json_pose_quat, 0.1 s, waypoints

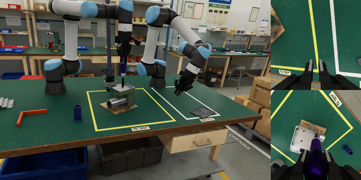R 452 -12 332, 0 0 -100, 71 -71 0, 34. L 547 319 143, -16 -34 -93, 12 92 -36, 11. Camera 1445 -291 544, -88 32 -36, 32 95 7
{"right": {"position": [0.452, -0.012, 0.332], "rotation": [0.002, -0.924, -0.383, 0.000], "gripper": 0.034}, "left": {"position": [0.547, 0.319, 0.143], "rotation": [0.068, -0.076, -0.978, 0.181], "gripper": 0.011}}

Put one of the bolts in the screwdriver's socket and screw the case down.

{"right": {"position": [0.452, -0.012, 0.333], "rotation": [0.004, -0.924, -0.383, -0.002], "gripper": 0.024}, "left": {"position": [0.556, 0.347, 0.133], "rotation": [0.036, -0.217, -0.964, 0.151]}}
